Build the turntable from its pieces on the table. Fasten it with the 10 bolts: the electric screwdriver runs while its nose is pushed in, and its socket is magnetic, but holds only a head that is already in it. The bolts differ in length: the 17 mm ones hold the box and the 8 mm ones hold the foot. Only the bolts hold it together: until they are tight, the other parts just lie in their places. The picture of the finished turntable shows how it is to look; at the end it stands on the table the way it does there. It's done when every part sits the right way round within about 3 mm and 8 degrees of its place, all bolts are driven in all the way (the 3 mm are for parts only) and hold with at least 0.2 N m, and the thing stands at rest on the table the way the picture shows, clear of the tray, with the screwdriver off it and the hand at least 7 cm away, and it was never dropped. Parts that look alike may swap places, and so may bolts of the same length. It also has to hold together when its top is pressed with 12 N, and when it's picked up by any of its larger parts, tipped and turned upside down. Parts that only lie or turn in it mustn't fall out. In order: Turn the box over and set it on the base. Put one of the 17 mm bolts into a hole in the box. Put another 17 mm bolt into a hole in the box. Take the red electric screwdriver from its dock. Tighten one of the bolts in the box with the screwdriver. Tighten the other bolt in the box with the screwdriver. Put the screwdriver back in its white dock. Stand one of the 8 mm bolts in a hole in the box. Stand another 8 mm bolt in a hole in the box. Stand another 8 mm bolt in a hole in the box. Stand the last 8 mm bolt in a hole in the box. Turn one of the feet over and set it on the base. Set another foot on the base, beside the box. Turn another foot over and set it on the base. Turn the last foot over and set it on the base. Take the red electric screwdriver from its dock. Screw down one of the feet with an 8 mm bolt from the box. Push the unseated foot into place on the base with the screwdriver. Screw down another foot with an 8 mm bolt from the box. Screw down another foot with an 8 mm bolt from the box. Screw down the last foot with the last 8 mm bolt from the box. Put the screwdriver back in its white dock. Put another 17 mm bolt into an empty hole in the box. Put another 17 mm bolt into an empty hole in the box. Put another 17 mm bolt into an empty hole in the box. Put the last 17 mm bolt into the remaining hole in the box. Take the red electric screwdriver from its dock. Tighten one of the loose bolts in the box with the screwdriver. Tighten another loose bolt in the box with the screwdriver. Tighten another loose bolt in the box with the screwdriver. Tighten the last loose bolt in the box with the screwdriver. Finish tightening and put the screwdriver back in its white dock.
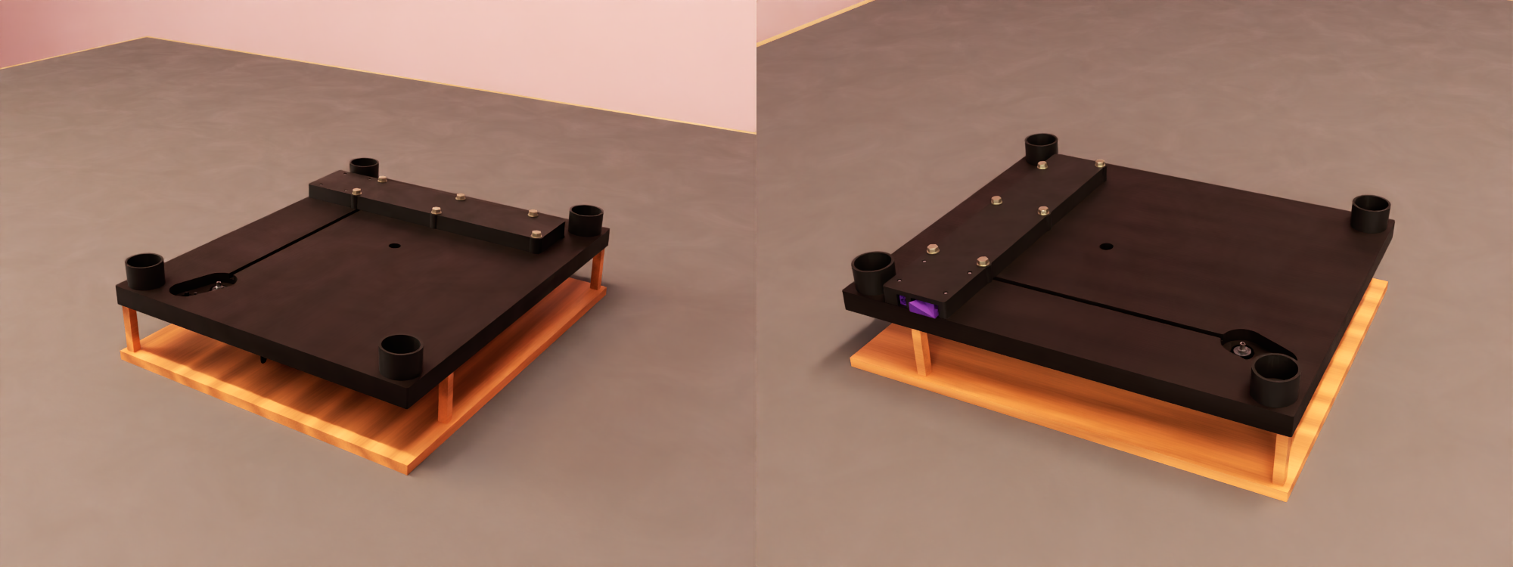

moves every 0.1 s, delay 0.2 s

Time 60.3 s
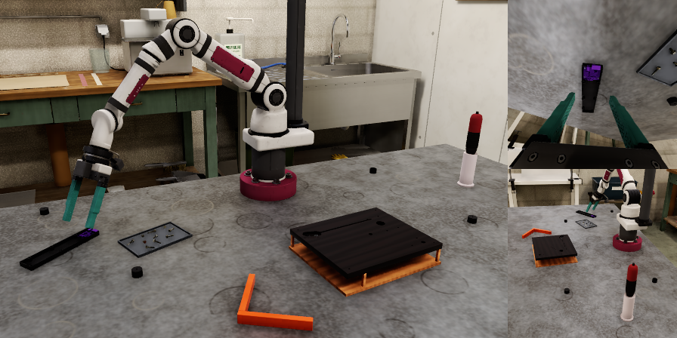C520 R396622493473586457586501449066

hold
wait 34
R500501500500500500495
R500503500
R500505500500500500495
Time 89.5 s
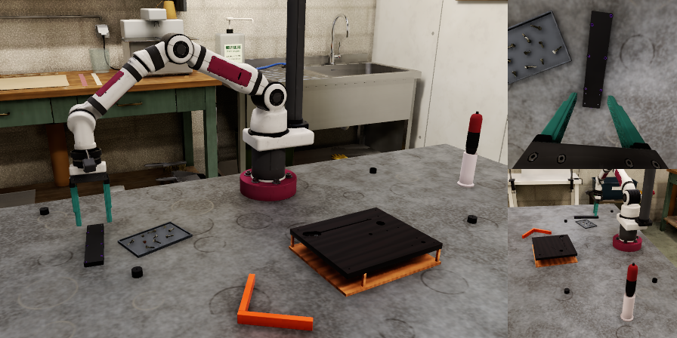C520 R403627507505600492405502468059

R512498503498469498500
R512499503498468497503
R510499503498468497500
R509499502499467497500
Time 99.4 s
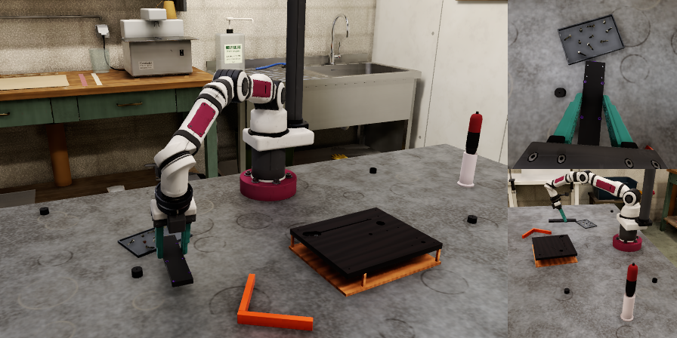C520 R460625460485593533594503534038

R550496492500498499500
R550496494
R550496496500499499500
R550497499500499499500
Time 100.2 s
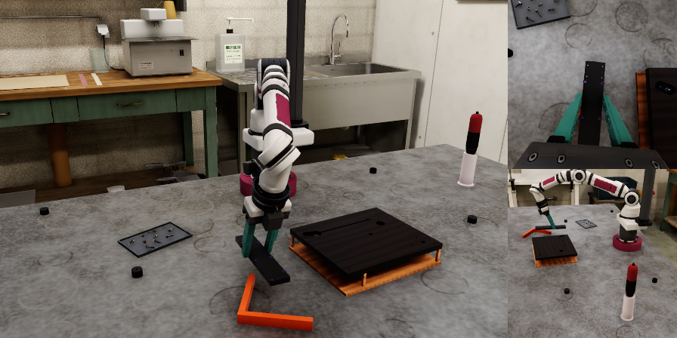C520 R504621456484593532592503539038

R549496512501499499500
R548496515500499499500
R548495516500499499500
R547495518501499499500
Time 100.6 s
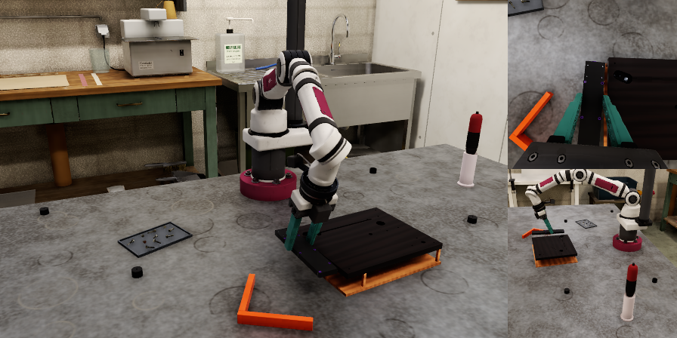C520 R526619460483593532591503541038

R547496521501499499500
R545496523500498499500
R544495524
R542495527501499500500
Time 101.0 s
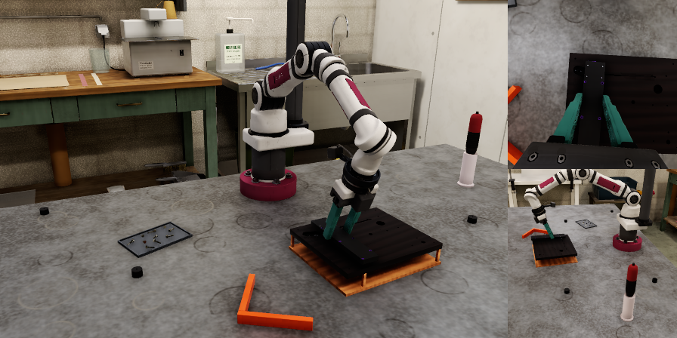C520 R547617469482593531590503543038

R541496530501499500500
R537496531500499499500
R534496530500499499500
R526497524501499499500
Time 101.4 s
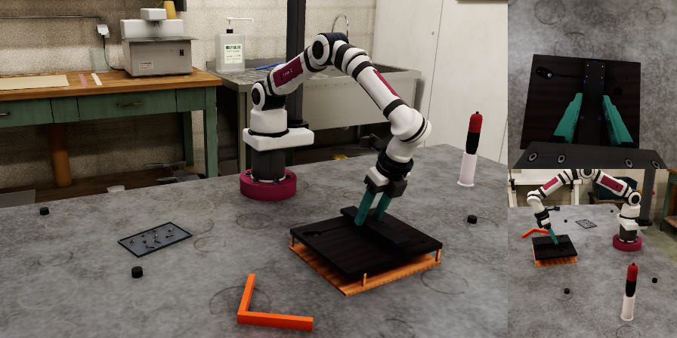C520 R566615481481593531589503545038

R516498516
R508499508
hold
hold
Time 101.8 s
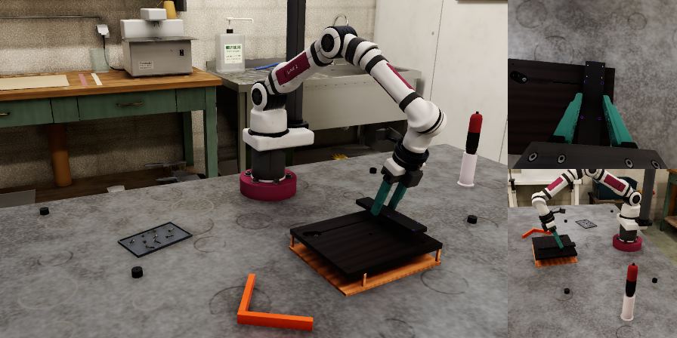C520 R575614490482593531589502546038

hold
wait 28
R500502500
R500504500
R500507500
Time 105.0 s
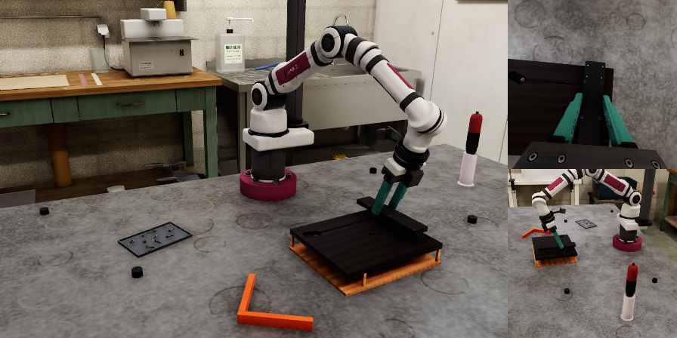C520 R575614491482593531589502546038

R500510500
R500510500
R500508500
R500506500
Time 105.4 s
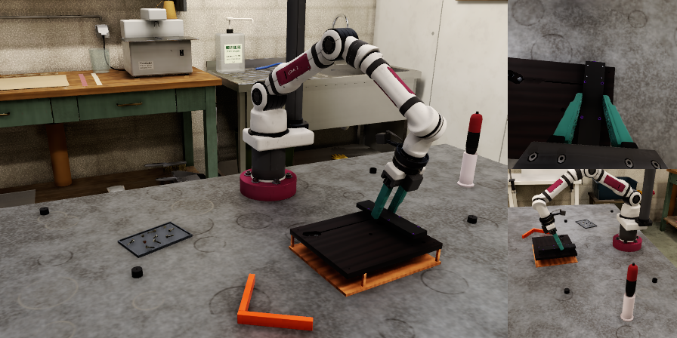C520 R575617491482593531589502546038

R500504500
hold
hold
hold
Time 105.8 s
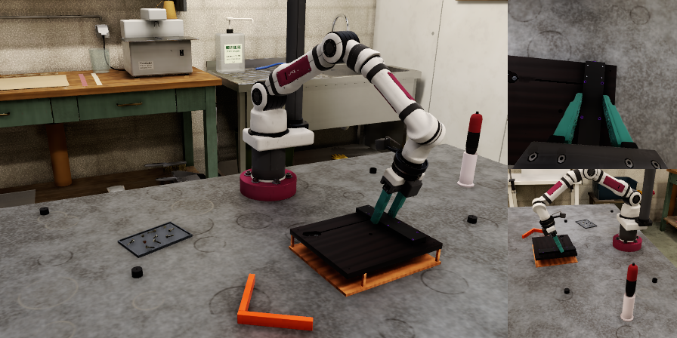C520 R575620491482593531589502546038

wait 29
R499501500500499500500
R499502500
R500502500
R500501500
hold
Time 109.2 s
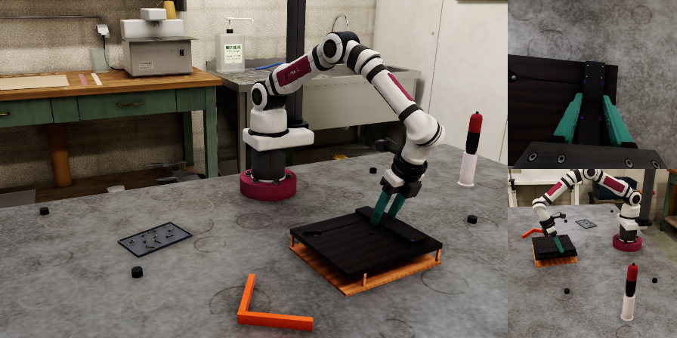C520 R575621491482593531588502547038

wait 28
R500501500500500500514
R500501500500500500512
hold
hold
hold
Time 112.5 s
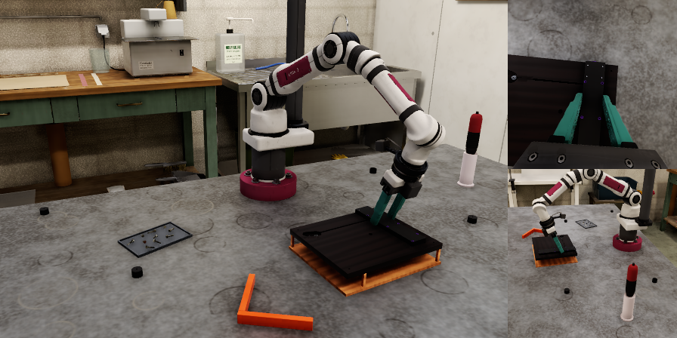C520 R575621491481593531588502547039

R500498500
R500496500
R500493500
R500490500
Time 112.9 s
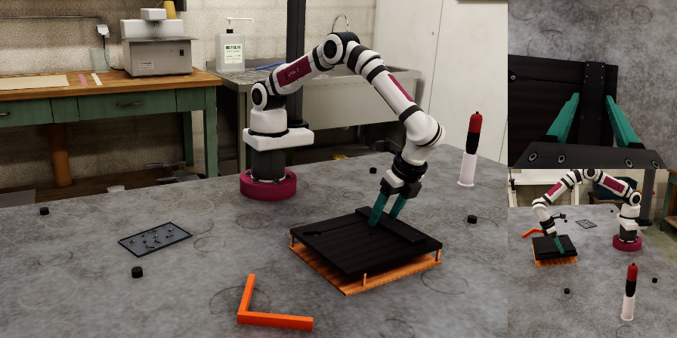C520 R575621491481593531588502547050

R500489500
R500490500
R500494500
hold
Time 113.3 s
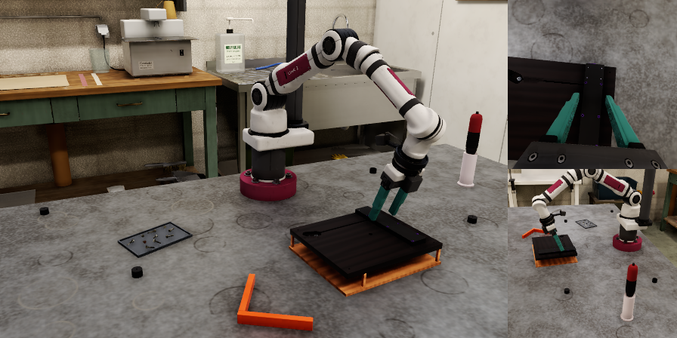C520 R575617491481593531588502547050

hold
hold
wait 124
R500500499500500500497
R496501496498501499507
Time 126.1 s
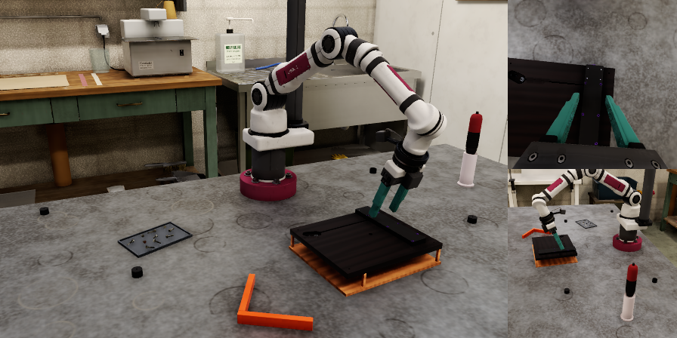C520 R575615491481593531588502547050

R489501491497503498500
R479502483495505497500
R470503477492507497495
R464503474491509497500
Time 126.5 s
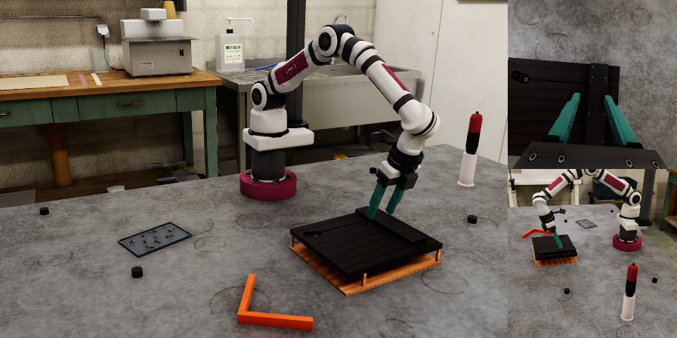C520 R572616488484595529590501544047

R460502474491509497492
R457502476491509498500
R455503478491509498500
R455503480491510498500
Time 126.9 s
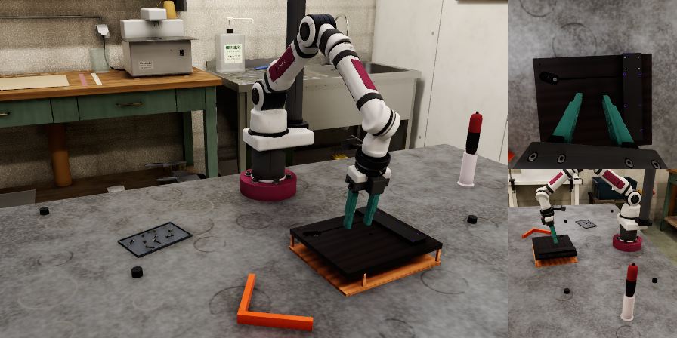C520 R555617476493598518595501531039

R454503482492510499495
R452503484493509500500
R451503487493509500500
R451504490494509501500
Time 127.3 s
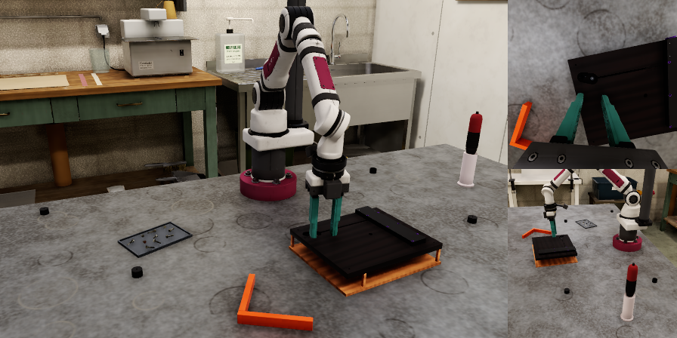C520 R535618468498600506599501517034

R450504492494509501495
R450504494495509501500
R450503497496509501500
R449504500496509501500
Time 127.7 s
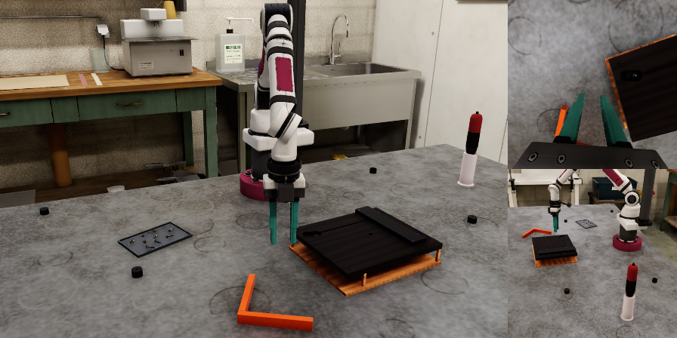C520 R513620464499600498600501503029

R449504502496509502497
R450504505497510502500
R451504507497510501500
R451503510498509502500
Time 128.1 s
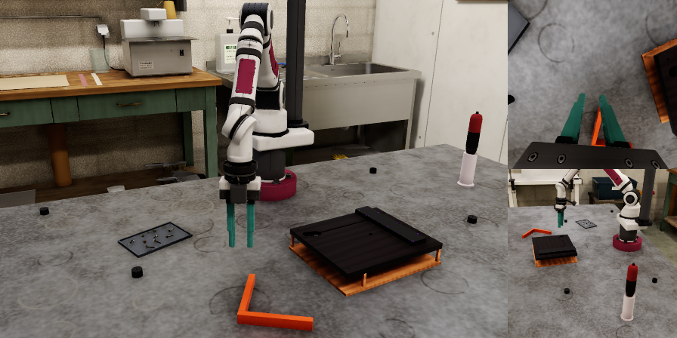C520 R490621464498600492599501489026

R450503513498509502500
R452503515498509502500
R453504517499509501500
R454504519500509501500
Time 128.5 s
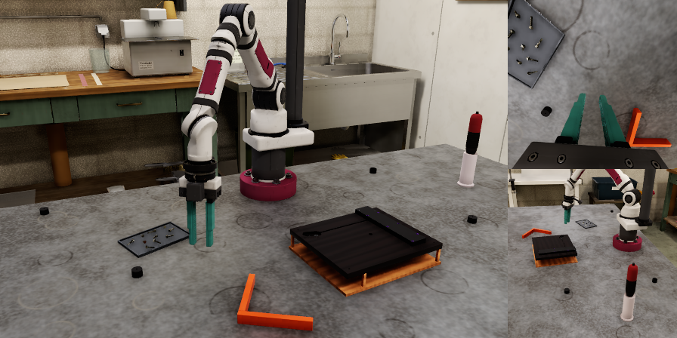C520 R468622469496599489597501475026

R455504521500509502500
R456504523500509502500
R457503525500509501500
R460503526500508501500
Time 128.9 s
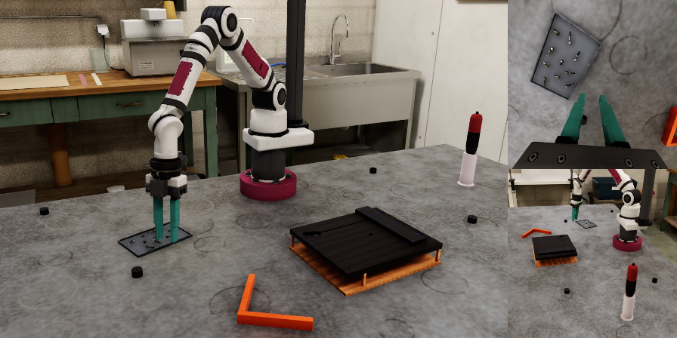C520 R448624478494599488592501462026

R464504526500508501500
R473503521500506501500
R482501514501504501500
R490500508
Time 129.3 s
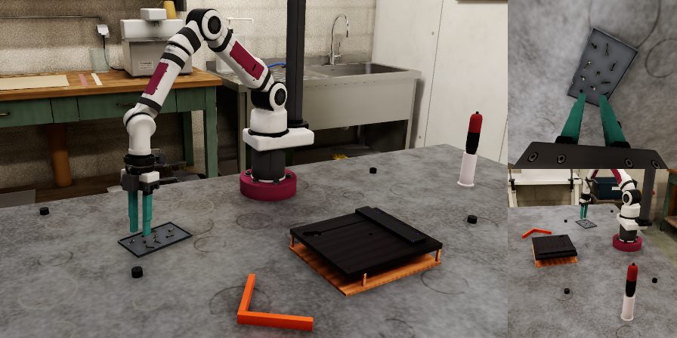C520 R432626489492599488587501451026

hold
hold
hold
hold
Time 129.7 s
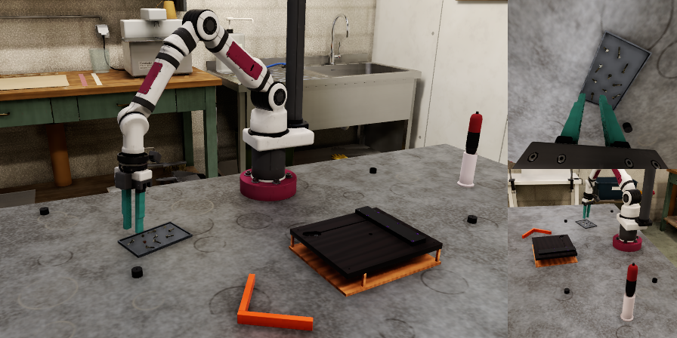C520 R428626492491599489586502449026

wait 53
R500501500500500500486
R500503499
R499505498
R499506498
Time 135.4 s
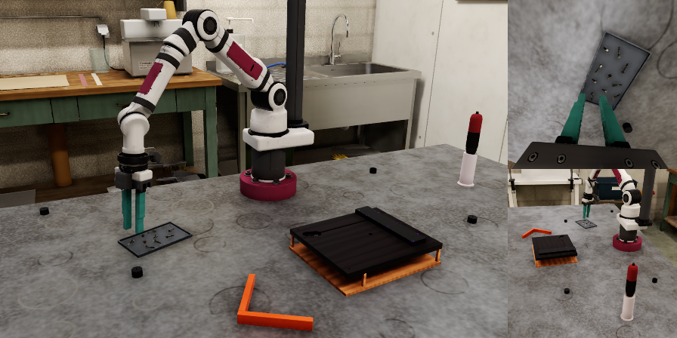C520 R428626491491599489586502449026

R499508498
R499509498
R500508499
R500505500
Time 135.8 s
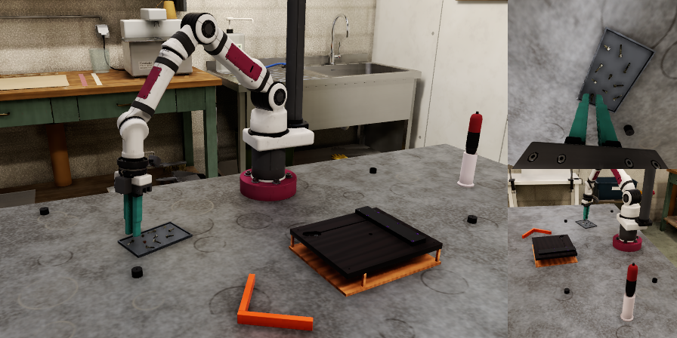C520 R428629491491599489586502449012

R500503500
R500502500
hold
hold
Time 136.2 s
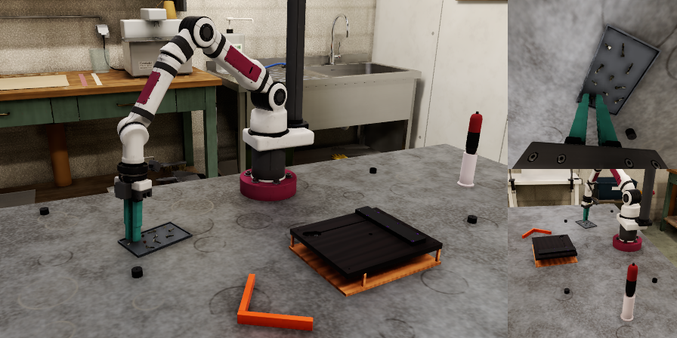C520 R428631490491599489586502449012

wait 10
R500501500
hold
R500502500
hold
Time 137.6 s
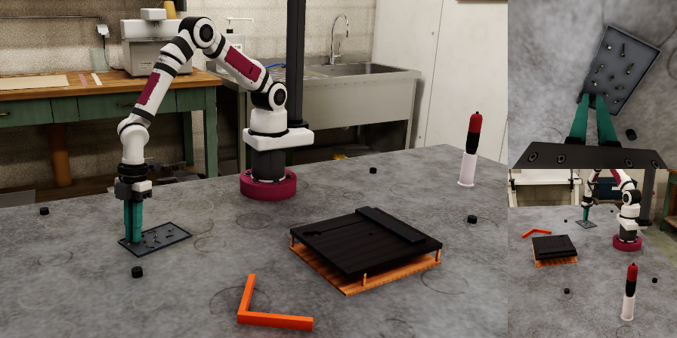C520 R428632490491599489586502449012

R500501500
R500501500
R499502500
R499502500
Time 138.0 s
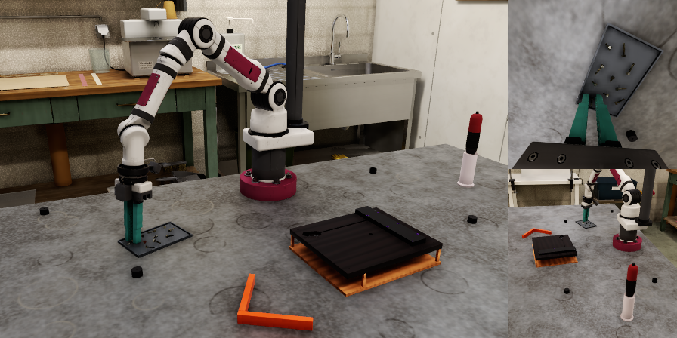C520 R428632490491599489586502449012

R500502500
R500500500
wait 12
R500500500500500500488
hold
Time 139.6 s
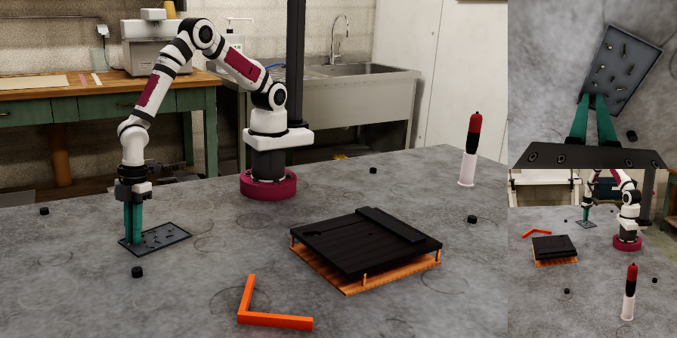C520 R428633490491599489586502449012

R500501500
hold
hold
hold
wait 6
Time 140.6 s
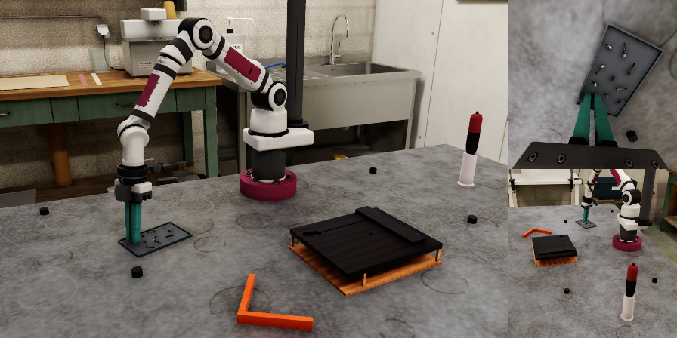C520 R428633490491599489586502449006

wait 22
R500499501
R500495500
R503490498501498500500
R509486494502494499500
R518485487504488498500
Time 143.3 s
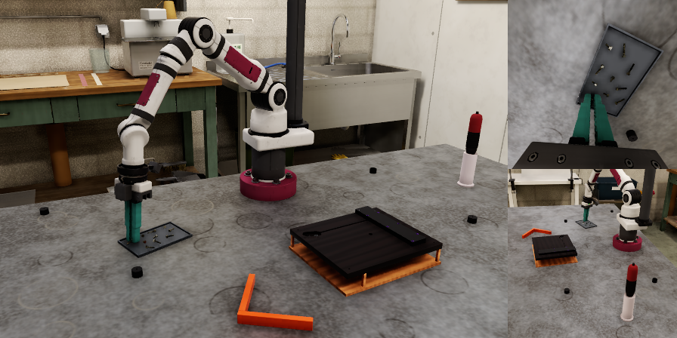C520 R428632490491599489586502449006

R528488481508481497500
R536492476510476496500
R540494475511473496500
R542495476511472498500
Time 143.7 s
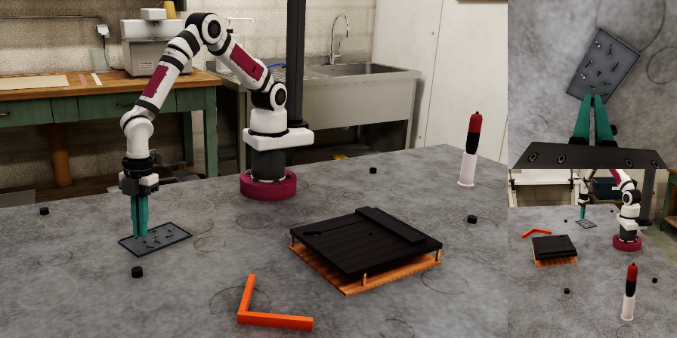C520 R436626485494600495594504465006

R544496478512472499500
R545496481512472500500
R545496484511472501500
R545496486511472503500
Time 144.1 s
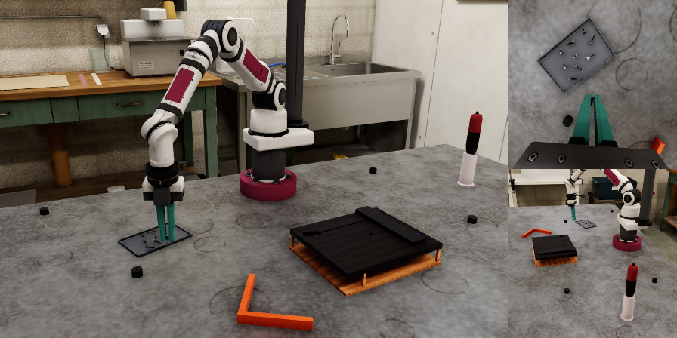C520 R455624474496599512600504507006

R545496488511472504500
R546495489510472505500
R546494492509472506500
R546494494508472507500
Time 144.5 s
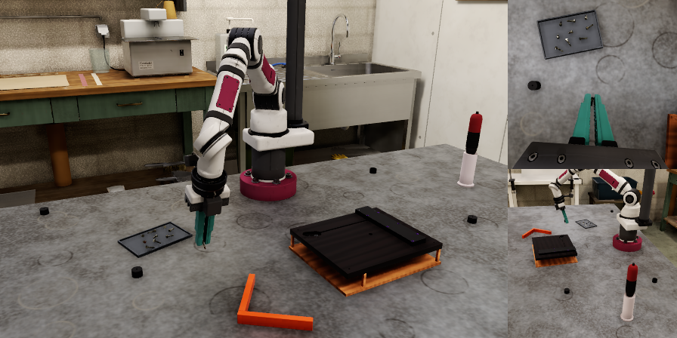C520 R476622468483595525587503549006

R546495497508472508500
R546495499507473509500
R546495501506473510500
R546496503505472510500
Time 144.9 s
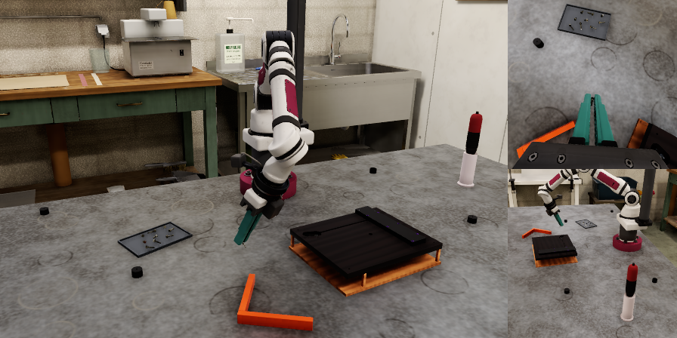C520 R497620466461589524558503581006

R546496506504471511500
R545495508502471511500
R545495510501471512500
R546495512500471512500
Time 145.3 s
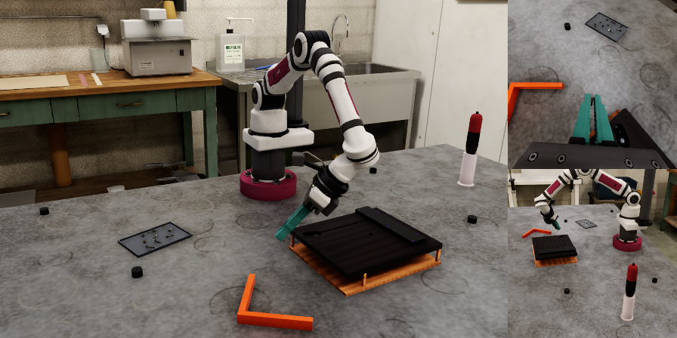C520 R518618468439579509517503598006

R545494514498471512500
R543493516497471511500
R542494519496471511500
R541496521494470511500
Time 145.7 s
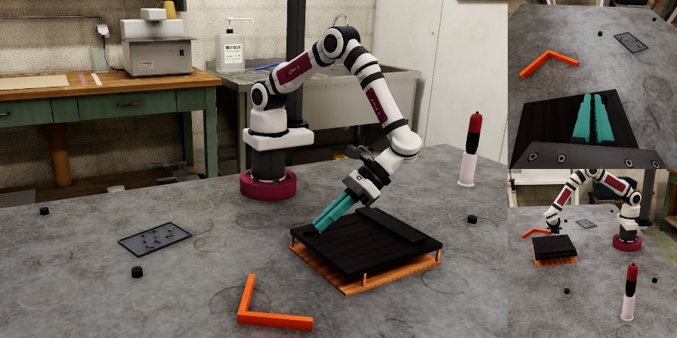C520 R538616474428565477472503596006

R540496523493470510500
R538495526492470509500
R536495527491470508500
R535496528490471507500
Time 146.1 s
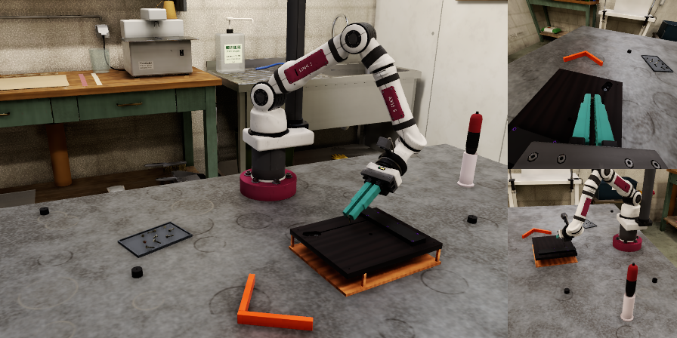C520 R556614484438550439431502573006

R531497527490474506500
R525499524491477504500
R516504517494484502500
R508507509497491501500
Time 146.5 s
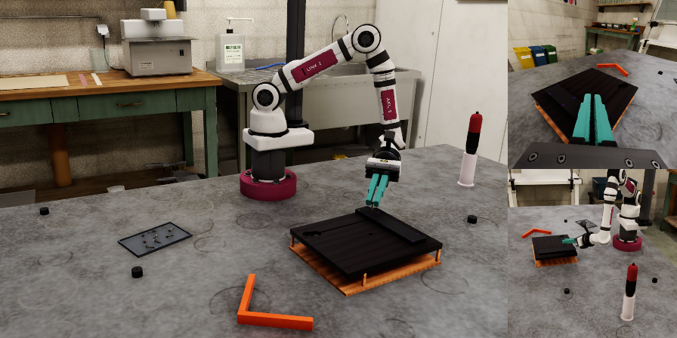C520 R571612497467532411407501536006

R503506503
R501504500
R500503500500500500500
hold
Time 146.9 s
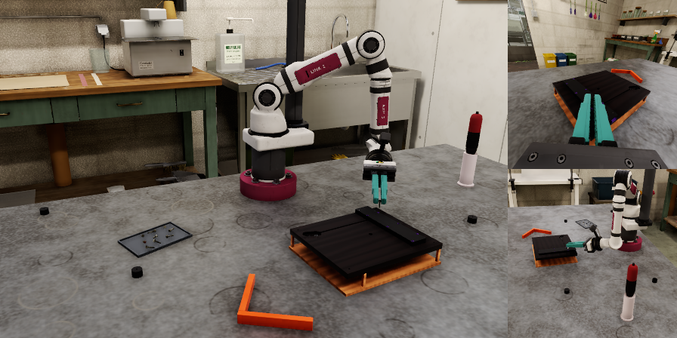C520 R575614502481526405402501519006

hold
hold
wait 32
R500502500
R499504499
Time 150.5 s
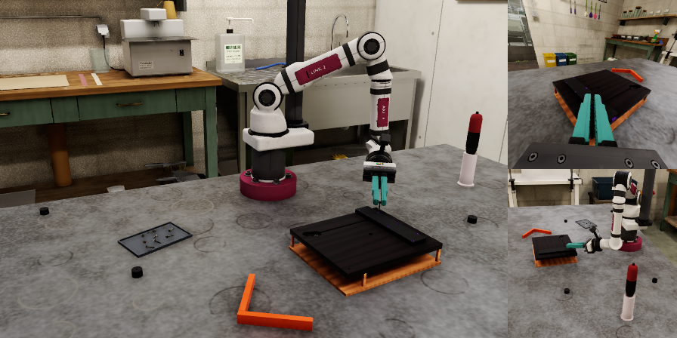C520 R575615502481526405402501519006

R499504499
hold
R500501500
hold
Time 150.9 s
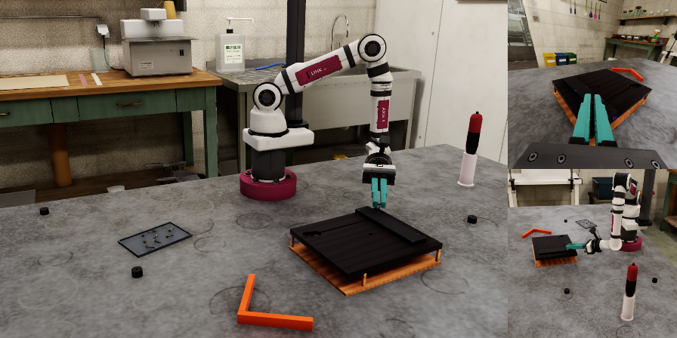C520 R575616502482526405402501519006

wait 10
R500501500
hold
R500501500
R500501500
R500501500
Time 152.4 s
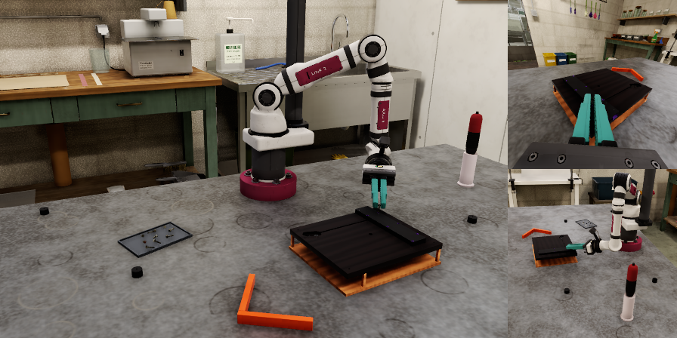C520 R575616502481526405402501519006

R500502500
R500503500
R500500500
hold
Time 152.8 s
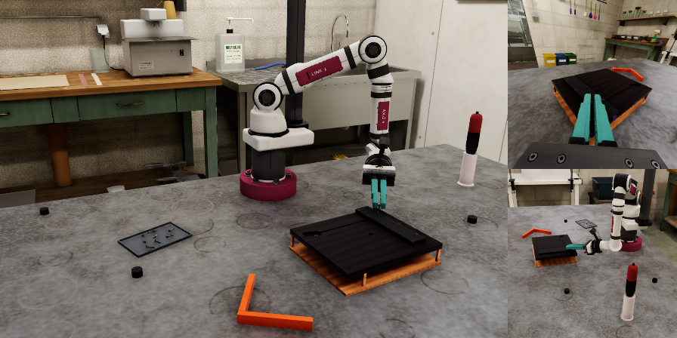C520 R575617502481525405402501520006

hold
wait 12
R500499500
hold
R500499500
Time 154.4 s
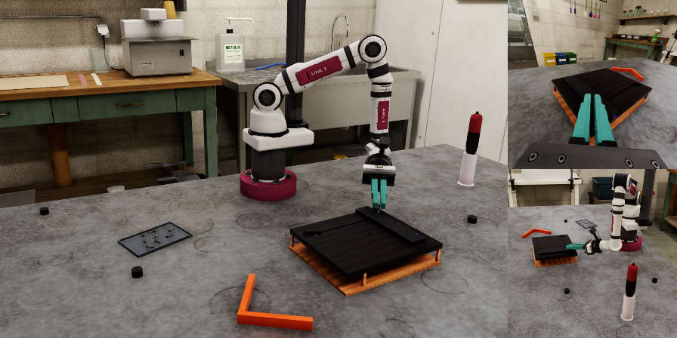C520 R575617502481526405402501519006

hold
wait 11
R500500500501500500500
R500500500502500500500
hold
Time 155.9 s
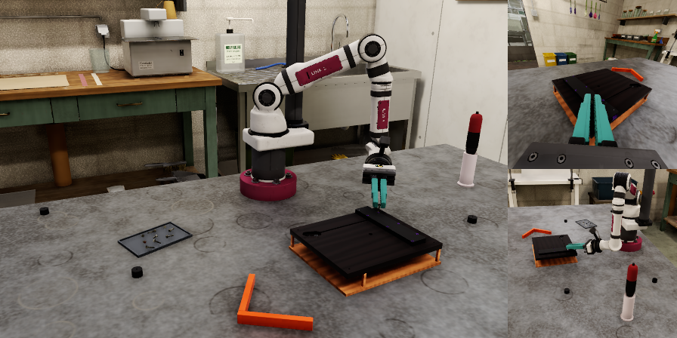C520 R575616502482526405402501519006

hold
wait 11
R500501500
hold
R500501500
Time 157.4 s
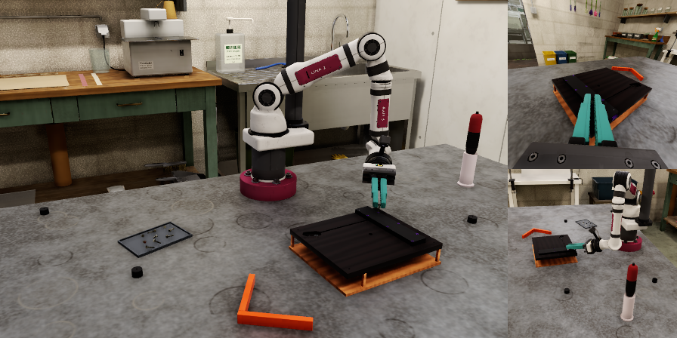C520 R575616502481528406402501519006

R500501500
R500501500
R500502500
R500503500
